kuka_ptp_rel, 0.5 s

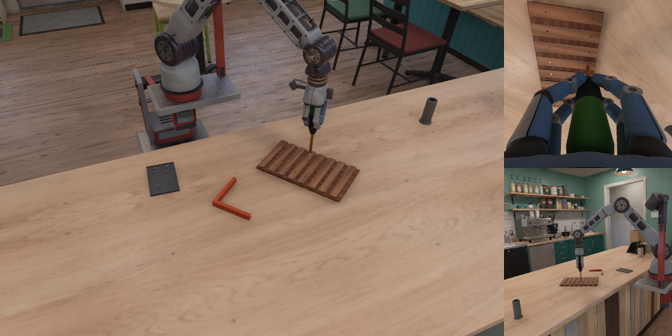R joints -32 34 92 2 53 -103, 807 322 161, 0 3 -100, -68 73 3, 7, tips 21 -10 145, 18 13 146, -18 12 145, -18 -12 146. Torso joints 355. Base. Camera 1757 -284 928, -70 28 -66, 38 93 0

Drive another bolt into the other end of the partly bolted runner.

PTP_REL {A1 -0.21, A2 -0.03, A3 0.52, A4 0.01, A5 -0.49, A6 0.19}
GRIP(0.0)
SET_middle({middle_x 0.0, middle_y 0.0, middle_z -1.0})
